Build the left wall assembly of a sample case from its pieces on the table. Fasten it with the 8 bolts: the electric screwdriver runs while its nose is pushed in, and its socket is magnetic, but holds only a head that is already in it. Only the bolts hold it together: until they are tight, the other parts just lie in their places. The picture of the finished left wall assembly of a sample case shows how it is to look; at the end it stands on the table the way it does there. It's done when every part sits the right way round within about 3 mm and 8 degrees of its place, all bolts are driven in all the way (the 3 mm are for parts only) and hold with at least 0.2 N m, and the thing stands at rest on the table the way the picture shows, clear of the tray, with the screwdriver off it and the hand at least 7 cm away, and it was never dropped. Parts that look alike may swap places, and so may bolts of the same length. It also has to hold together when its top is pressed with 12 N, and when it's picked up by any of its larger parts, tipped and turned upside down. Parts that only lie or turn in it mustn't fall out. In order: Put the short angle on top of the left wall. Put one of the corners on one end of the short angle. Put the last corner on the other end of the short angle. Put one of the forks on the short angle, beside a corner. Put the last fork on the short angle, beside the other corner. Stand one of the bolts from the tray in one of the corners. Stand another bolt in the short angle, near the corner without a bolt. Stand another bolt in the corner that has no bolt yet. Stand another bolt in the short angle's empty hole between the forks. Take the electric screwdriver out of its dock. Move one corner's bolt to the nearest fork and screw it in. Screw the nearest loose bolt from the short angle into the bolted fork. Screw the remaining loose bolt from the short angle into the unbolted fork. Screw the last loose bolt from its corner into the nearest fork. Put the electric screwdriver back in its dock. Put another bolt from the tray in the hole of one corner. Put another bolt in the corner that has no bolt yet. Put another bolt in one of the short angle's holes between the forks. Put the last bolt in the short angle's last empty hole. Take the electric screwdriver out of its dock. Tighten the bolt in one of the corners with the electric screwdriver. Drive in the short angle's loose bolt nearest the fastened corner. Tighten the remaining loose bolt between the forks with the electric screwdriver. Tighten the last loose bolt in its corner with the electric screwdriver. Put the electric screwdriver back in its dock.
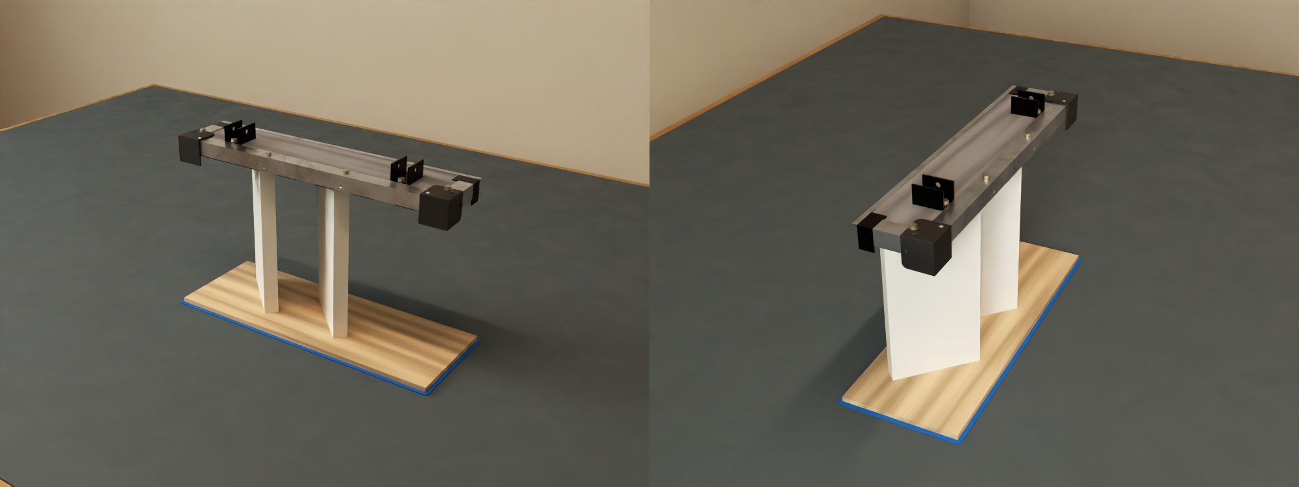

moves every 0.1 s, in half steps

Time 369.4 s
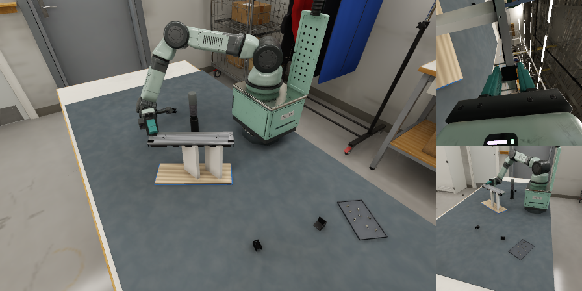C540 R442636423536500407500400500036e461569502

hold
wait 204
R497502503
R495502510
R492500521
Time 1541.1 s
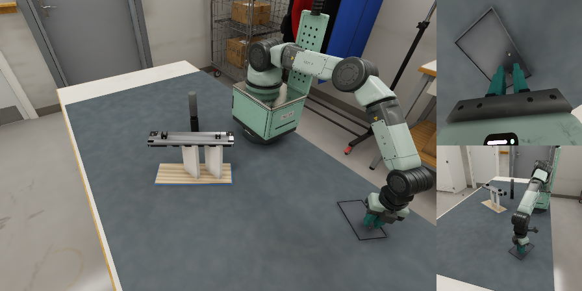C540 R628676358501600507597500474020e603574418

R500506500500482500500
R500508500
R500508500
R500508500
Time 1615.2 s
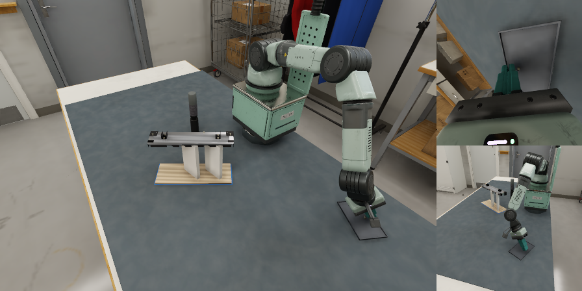C540 R631675365556583506418556490003e590563413

R500494503483464499500
R499498501479454500500
R501500501476448500500
R500500500474446502500
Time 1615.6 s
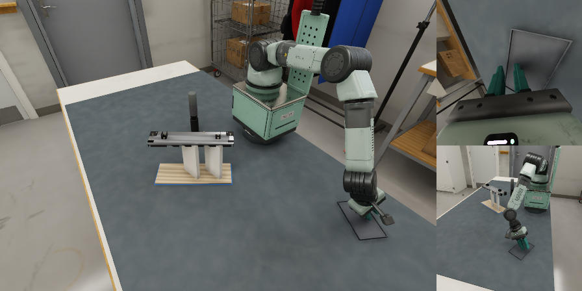C540 R631674366553584511427552456022e590564413

R499500501474444502500
R499500501476444500500
R499500501475446499500
R497500500475446499500
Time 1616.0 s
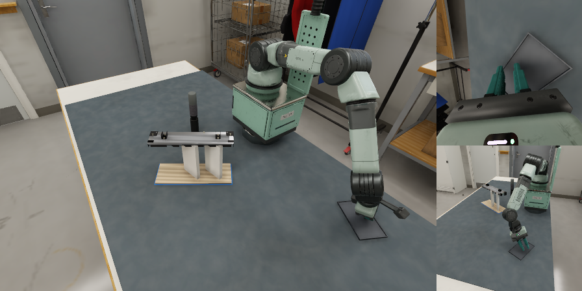C540 R631674366548587516452541423022e590565413

R497498500476446500500
R499500501476446500500e510502505
R499500501476446500500
R497500500476444500500
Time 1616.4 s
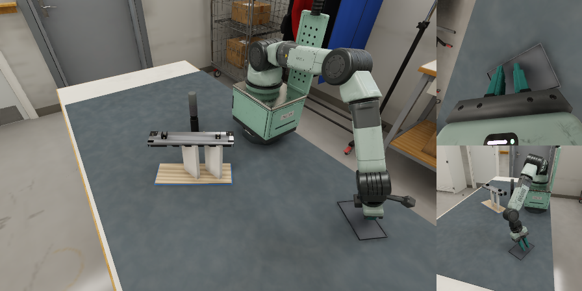C540 R630674366541589518486525404022e592565413

R496500498477446499500
R497500500477444499500
R499498499479444497500
R500498500479444497500
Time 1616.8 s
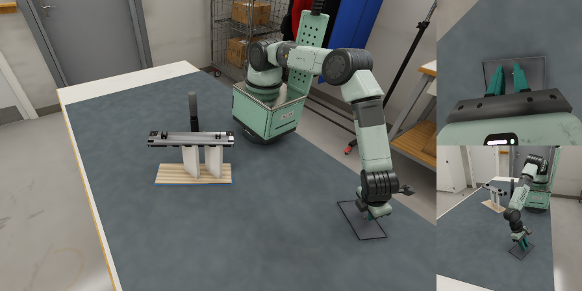C540 R630674366535592518525509404022e592565413

R497500500482444498500
R497498500482444498500
R497498500482444498500
R497498500482444498500
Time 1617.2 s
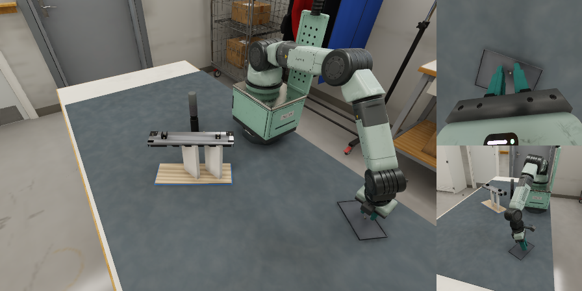C540 R629673366529594519562496421022e591565413

R497500500485444498500
R499500499485442498500
R499500499486442496500e506502503
R499498499486442496500
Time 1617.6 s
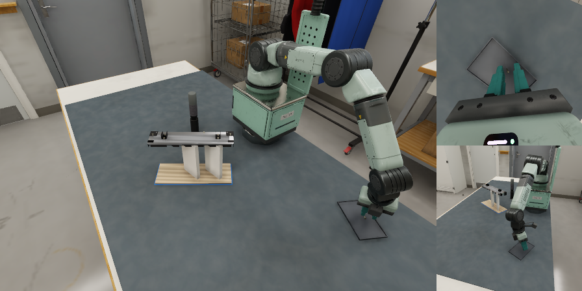C540 R629673366524595519588487454022e592565413

R497496500486444496500
R497496500486442496500
R499498499486442496500
R499500499487442498500
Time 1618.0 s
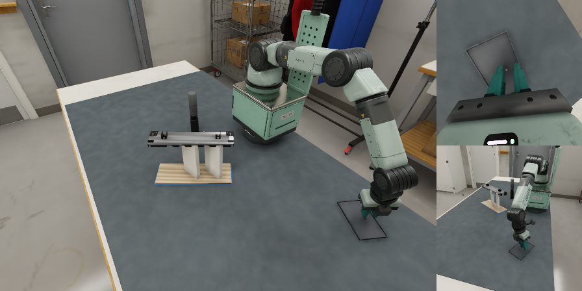C540 R629673366519597518598482495022e592565413

R497498500487444498500
R497498497489442497500
R497496497489442497500
R497498497489442497500
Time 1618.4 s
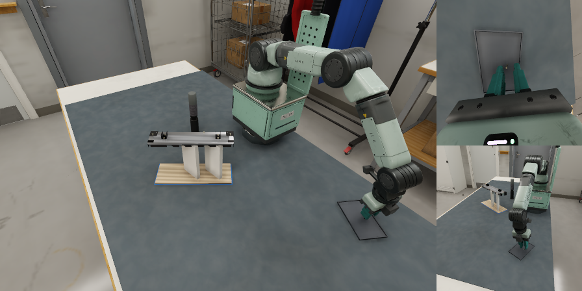C540 R628672365514598517591481536022e591565413

R499496499489442497500
R499498499490442498500
R500498497490442498500
R499498499490440498500
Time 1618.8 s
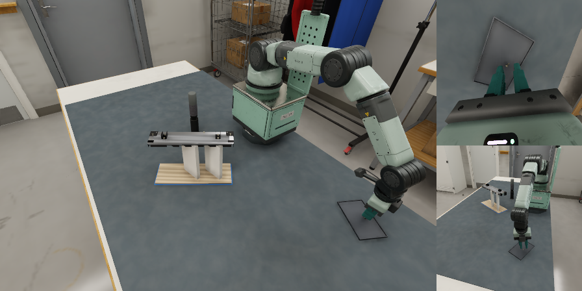C540 R628672365509599514568483571022e590564413

R497496497490440498500
R499496499490440498500
R497498497492442500500
R499498499492442500500
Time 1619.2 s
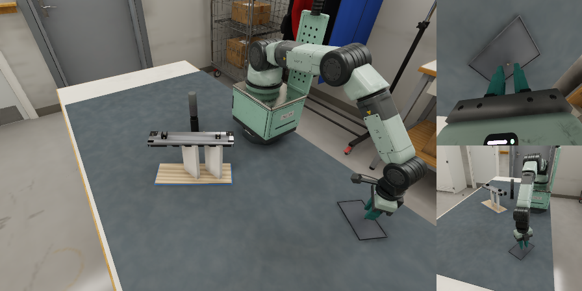C540 R627671364505599511532488594022e590563413

R497496497492442500500
R497496497492440500500
R497496497493442501500e500494503
R499496499494440500500
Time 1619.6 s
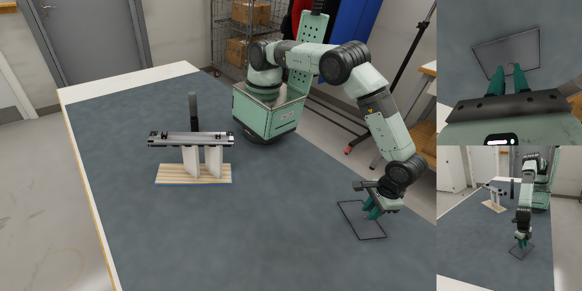C540 R627670364502600506490494599022e589562413

R500496497493440501500
R497498494493442501500
R499498496493442501500
R496496496493442501500
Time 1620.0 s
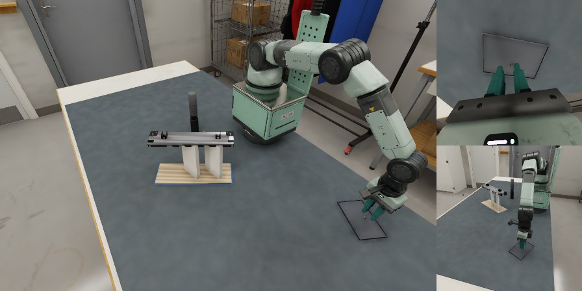C540 R627670363500600502450498586022e588561412

R499496496494440503500
R499496496494442503500
R500496497493442504500
R497496497493444504500
